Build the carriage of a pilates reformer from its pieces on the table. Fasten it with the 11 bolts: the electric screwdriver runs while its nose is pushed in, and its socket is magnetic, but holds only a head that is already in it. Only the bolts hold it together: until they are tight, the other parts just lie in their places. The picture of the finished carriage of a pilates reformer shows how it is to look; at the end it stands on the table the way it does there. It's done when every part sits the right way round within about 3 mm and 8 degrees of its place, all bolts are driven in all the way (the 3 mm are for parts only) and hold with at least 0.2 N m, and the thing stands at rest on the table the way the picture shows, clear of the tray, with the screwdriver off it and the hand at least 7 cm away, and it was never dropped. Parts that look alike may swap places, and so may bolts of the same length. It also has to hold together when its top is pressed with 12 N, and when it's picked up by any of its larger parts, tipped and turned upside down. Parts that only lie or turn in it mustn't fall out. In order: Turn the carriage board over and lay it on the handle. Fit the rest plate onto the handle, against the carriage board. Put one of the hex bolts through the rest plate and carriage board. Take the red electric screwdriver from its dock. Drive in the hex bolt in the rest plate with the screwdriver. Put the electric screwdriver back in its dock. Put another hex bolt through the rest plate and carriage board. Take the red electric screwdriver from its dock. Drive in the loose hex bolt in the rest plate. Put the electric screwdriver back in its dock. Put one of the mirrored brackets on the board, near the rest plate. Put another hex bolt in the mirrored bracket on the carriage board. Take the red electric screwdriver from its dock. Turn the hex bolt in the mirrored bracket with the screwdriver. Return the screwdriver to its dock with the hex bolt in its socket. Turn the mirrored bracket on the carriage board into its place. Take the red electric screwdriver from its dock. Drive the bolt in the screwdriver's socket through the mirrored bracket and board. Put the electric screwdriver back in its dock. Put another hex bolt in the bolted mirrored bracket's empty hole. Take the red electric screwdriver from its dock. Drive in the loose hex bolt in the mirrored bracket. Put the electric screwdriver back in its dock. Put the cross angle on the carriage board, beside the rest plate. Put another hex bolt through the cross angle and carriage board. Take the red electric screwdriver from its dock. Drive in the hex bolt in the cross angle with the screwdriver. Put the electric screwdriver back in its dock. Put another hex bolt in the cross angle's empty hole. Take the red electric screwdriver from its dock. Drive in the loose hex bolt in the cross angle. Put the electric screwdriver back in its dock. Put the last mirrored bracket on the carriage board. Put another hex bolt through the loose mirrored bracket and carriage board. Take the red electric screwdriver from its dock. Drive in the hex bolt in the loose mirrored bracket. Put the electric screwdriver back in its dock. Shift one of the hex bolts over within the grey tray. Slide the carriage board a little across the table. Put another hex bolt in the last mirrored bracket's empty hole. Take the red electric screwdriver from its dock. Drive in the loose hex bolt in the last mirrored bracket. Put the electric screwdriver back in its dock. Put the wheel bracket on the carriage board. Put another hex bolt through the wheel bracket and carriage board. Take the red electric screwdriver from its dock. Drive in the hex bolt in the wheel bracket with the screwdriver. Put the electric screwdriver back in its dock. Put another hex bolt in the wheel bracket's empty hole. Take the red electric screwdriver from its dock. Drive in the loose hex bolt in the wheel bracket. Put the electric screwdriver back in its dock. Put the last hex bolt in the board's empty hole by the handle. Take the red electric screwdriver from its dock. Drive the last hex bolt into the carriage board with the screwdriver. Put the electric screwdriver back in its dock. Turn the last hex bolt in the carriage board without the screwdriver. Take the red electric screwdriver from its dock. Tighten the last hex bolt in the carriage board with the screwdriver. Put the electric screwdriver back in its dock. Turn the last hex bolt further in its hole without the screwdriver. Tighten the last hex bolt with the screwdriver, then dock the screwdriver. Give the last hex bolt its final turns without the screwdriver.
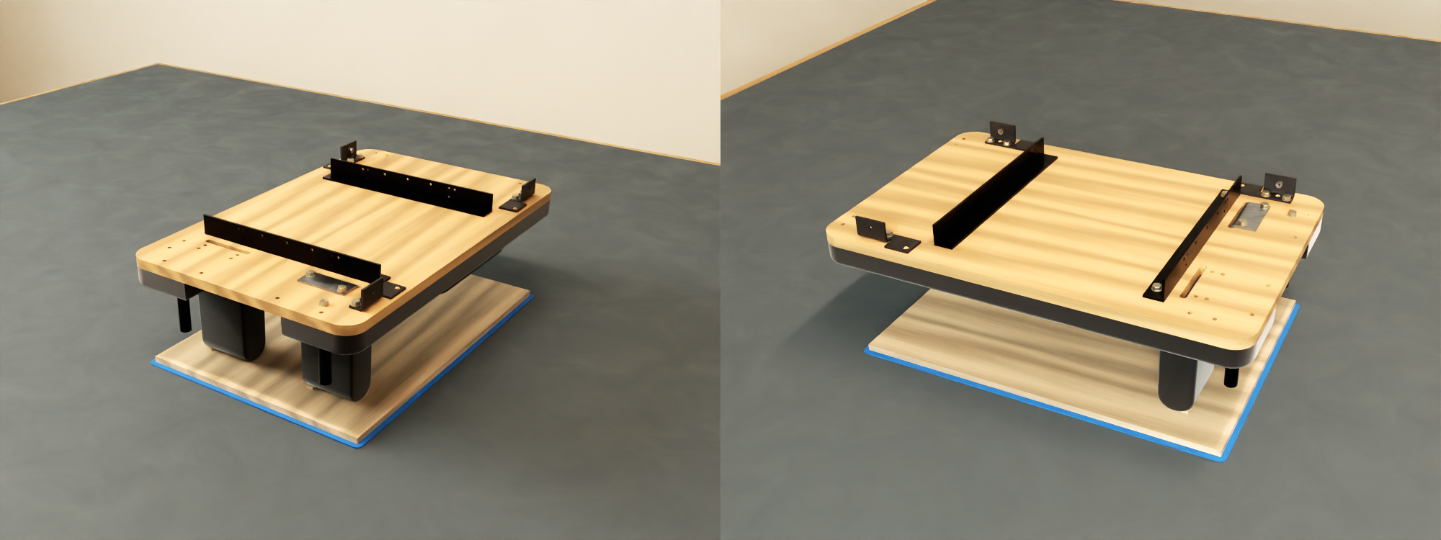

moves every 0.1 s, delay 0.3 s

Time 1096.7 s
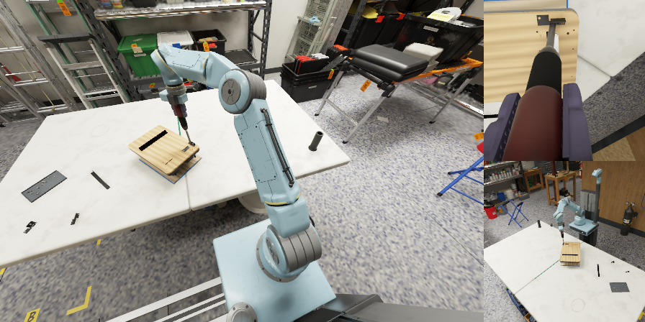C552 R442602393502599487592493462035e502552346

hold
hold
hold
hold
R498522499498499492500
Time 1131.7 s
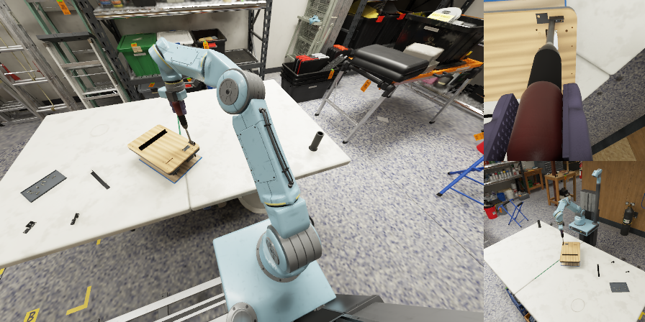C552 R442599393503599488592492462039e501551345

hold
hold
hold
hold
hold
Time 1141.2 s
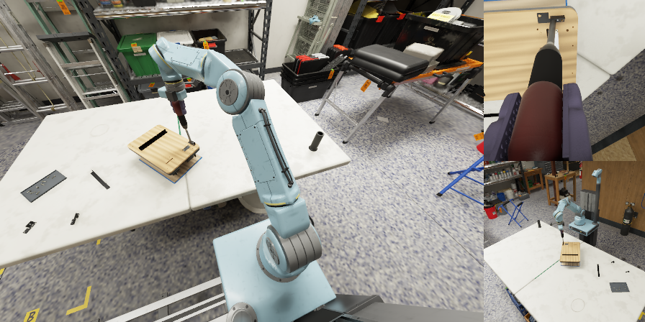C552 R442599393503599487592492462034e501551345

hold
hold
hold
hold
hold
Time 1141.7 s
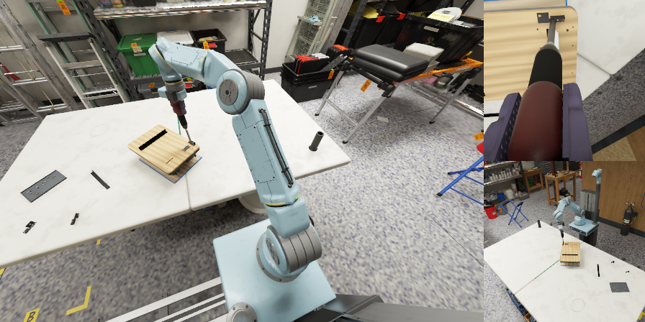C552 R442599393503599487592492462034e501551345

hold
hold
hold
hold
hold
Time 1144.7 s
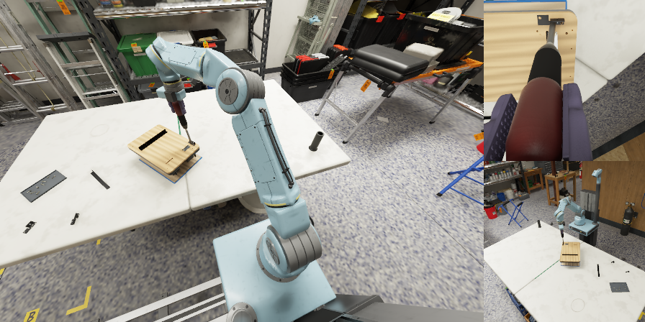C552 R442598392505599491593492465040e501550344

hold
hold
hold
hold
hold
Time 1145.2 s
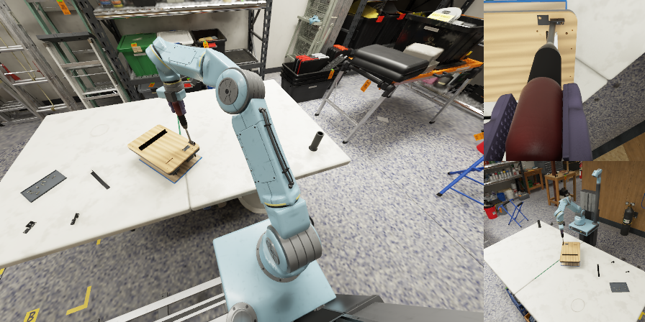C552 R442598392505599491593492465040e501550344

hold
hold
hold
hold
hold
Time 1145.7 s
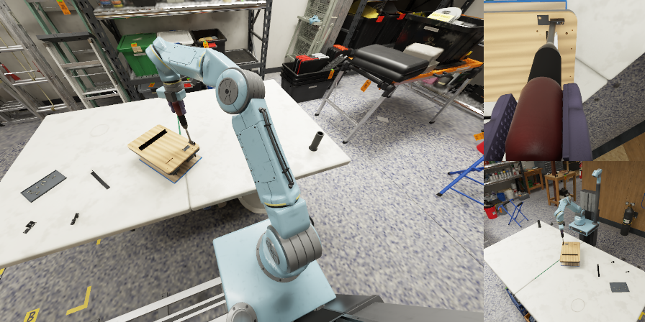C552 R442598392505599491593492465040e501550344

hold
hold
hold
hold
hold
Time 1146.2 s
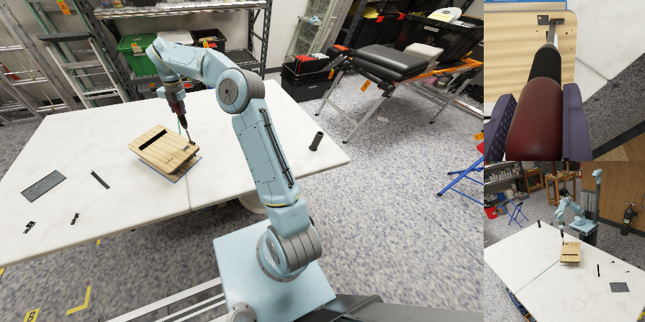C552 R442598392505599491593492465040e501550344

hold
hold
hold
hold
hold
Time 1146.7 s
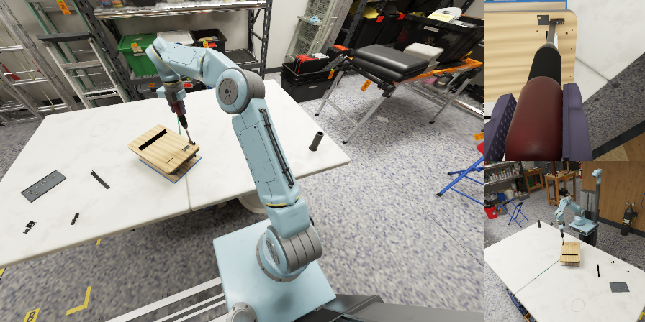C552 R442598392505599491593492465040e501550344

hold
hold
R500499500
hold
R499499501
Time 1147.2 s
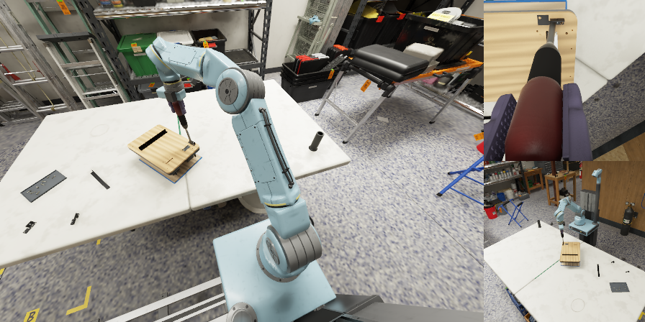C552 R442598392505599491593492465040e501550344

R499500501500500500485
R500500500
hold
hold
hold
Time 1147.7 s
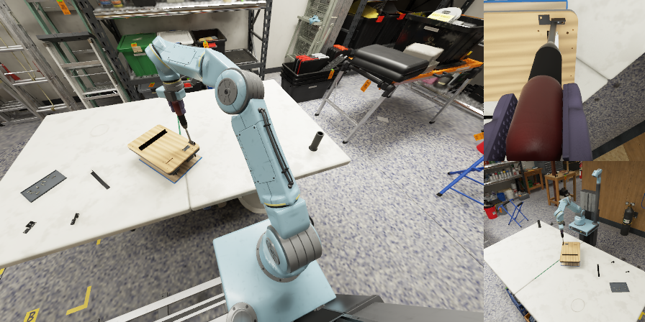C552 R442598392505599491593492465034e501550344

hold
hold
hold
hold
hold
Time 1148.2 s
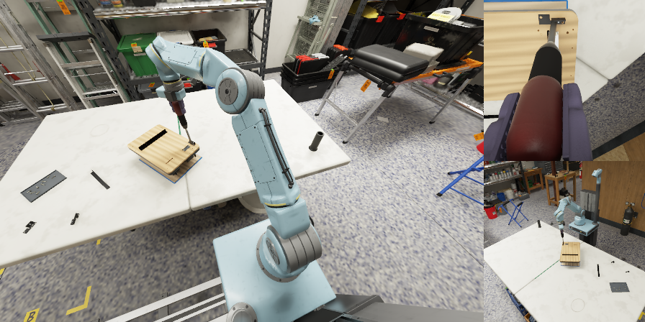C552 R442598392505599491593493465034e501550344

hold
hold
hold
hold
hold
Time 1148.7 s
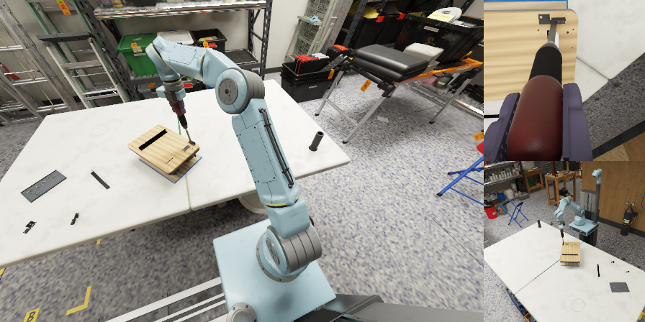C552 R442598392504600491593493465034e501550344

hold
hold
hold
hold
hold
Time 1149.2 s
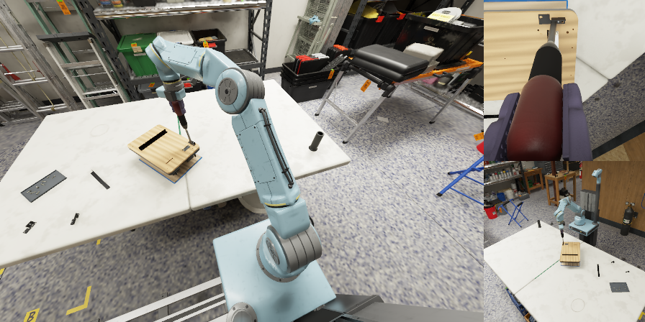C552 R442598392504599491593493465034e501550344

hold
hold
hold
hold
hold
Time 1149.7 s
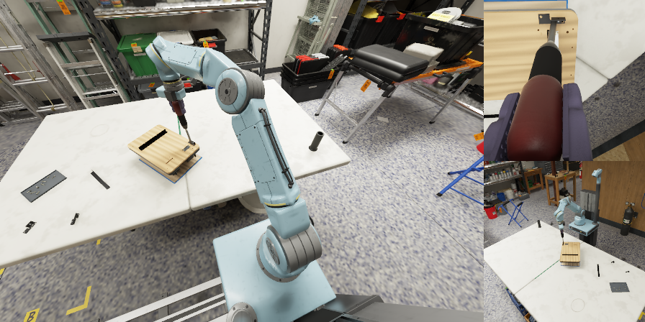C552 R442598392504599491593493465034e501550344

hold
hold
R500500500
hold
hold
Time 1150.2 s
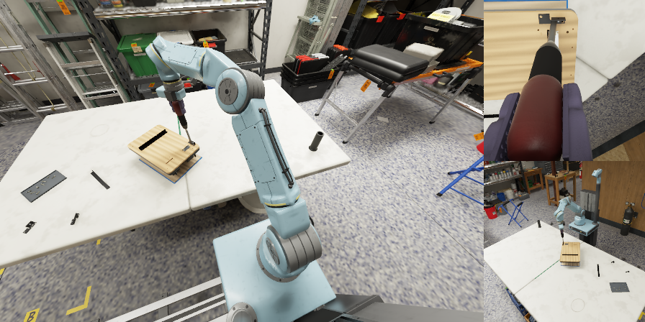C552 R442598392504599491593493465034e501550344

hold
hold
R500500500501500499500
hold
R499501500501500499500
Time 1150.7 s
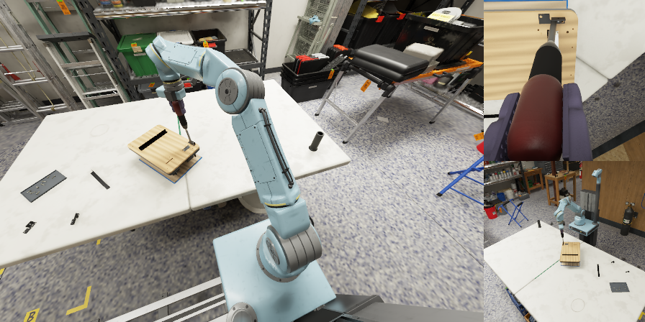C552 R442598392504599491593493465034e501550344

R499501500501500498500
R499501499
hold
hold
hold
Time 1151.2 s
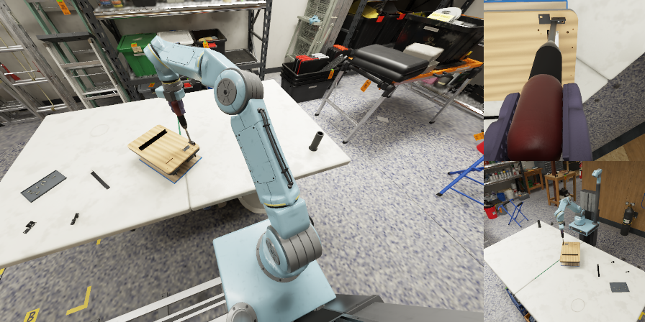C552 R441598392506599492593492465034e500550343

R500501500
hold
hold
R500502500
R500500499
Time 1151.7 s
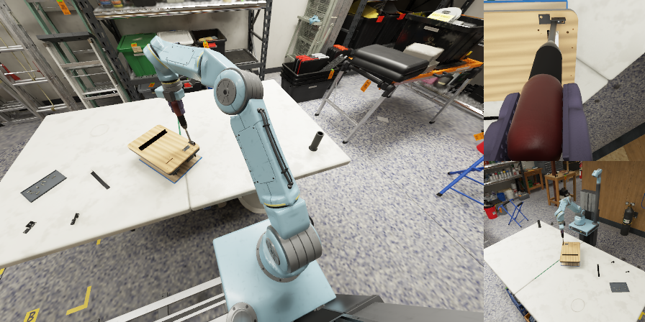C552 R441598392506600492593492465034e500550343

hold
R500502500
R500501500
R500501500501500499500
R500501499
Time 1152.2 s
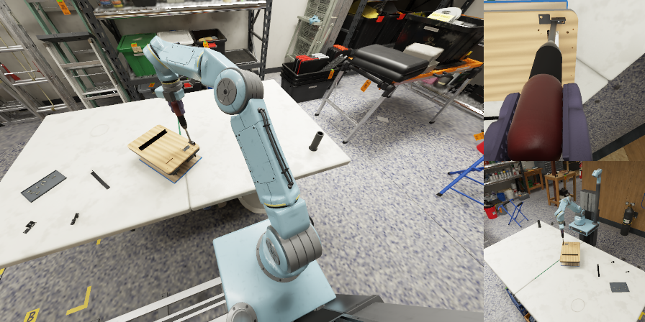C552 R441597392506600492593492465034e500549343

R499501499
R499501499501500499500
R499501499
R499501499501500499500
R499501499
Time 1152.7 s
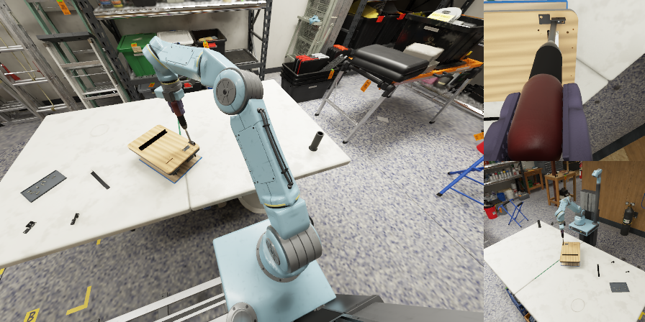C552 R441598392506600493593492465034e500549343

R499501499501499499500
hold
hold
hold
hold
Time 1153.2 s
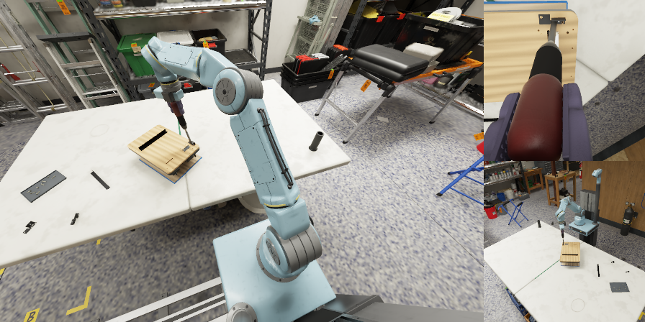C552 R441597391507600494593491465034e500549342

hold
hold
hold
hold
hold
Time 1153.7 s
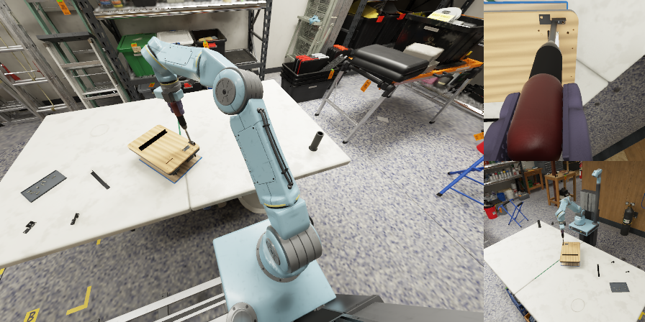C552 R441597391507600494593491465034e500549342

R499501499
R499500498501500499500
hold
R499501499501500499500
R499501499
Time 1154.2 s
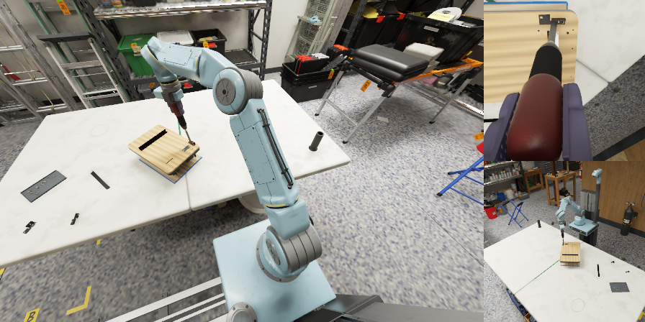C552 R441597391507600495593491465034e500549342

R498501498
R498501499501500499500
R499501499
hold
hold
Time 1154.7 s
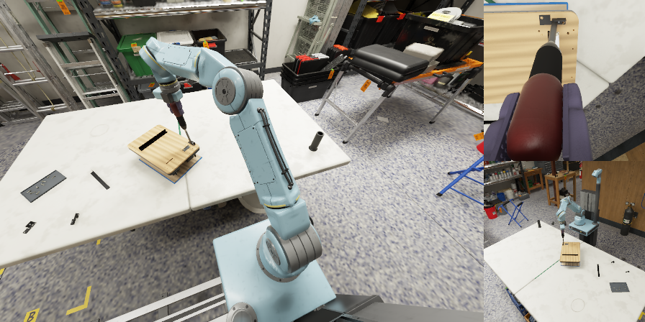C552 R440597391508600496593491465034e500548341

hold
hold
hold
hold
hold
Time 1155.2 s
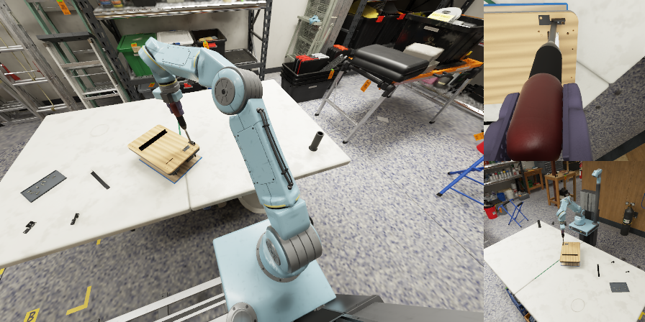C552 R440597391508600496593491465034e499548341

hold
hold
hold
hold
hold
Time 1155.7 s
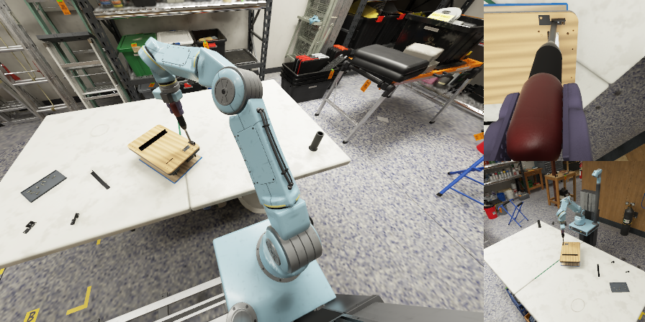C552 R440597391508600496593491465034e499548341

hold
hold
hold
hold
hold
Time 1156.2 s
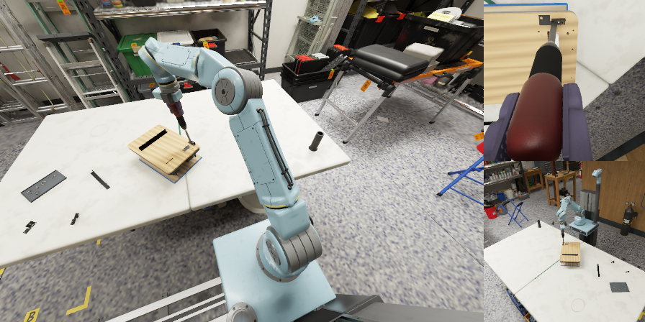C552 R440597391508600496593491465034e499548341

hold
hold
hold
hold
hold
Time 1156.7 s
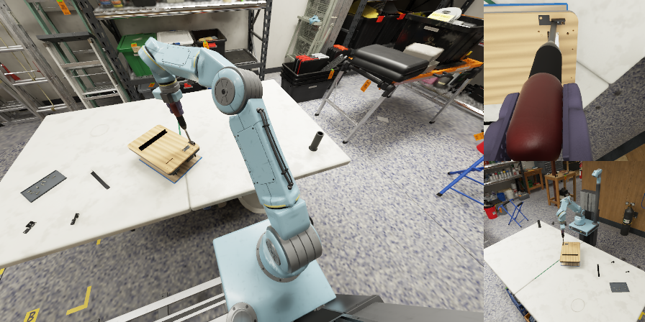C552 R440597391508600496593491465034e499548341

hold
hold
hold
hold
R499502500
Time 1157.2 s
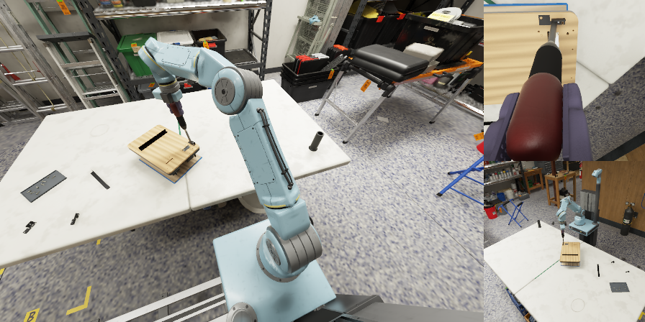C552 R440597391508600496593491465034e499548341

R499501500
hold
hold
R499502500
R499501500
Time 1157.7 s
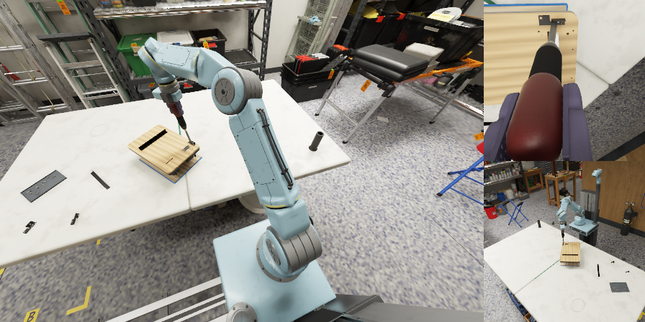C552 R440597391508600497593491465034e499548341

hold
hold
hold
hold
hold
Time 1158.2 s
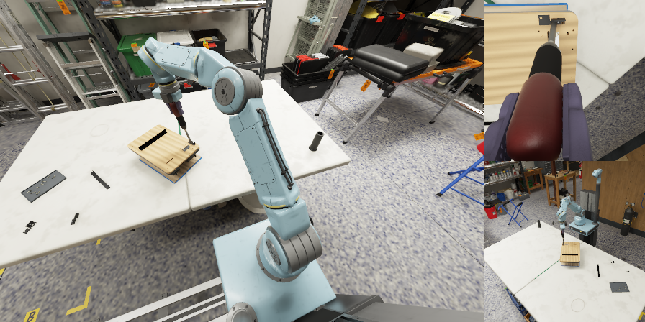C552 R440597390508600497593491465034e499548341

hold
hold
hold
hold
hold
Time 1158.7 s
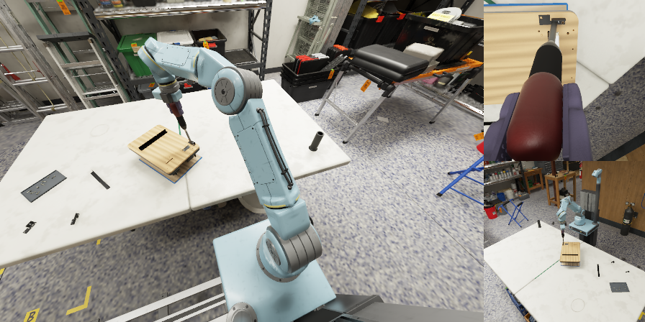C552 R440597390509600497593491465034e499548341

hold
hold
hold
hold
hold
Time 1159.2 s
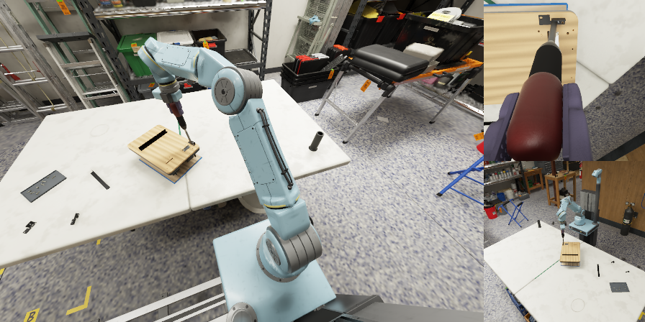C552 R440597390509600496593491464034e499548341

hold
hold
hold
hold
hold
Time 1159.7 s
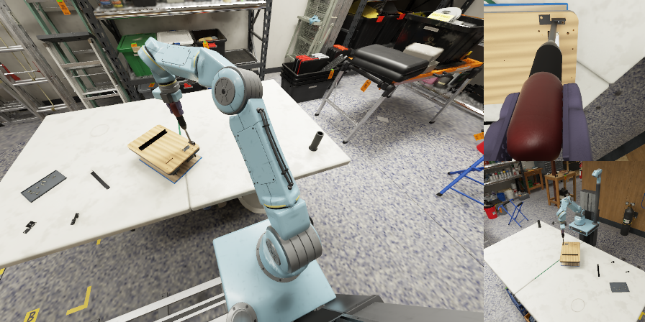C552 R440597390508600496593491464034e499548341

hold
hold
hold
R500502500
R501502500500499501500
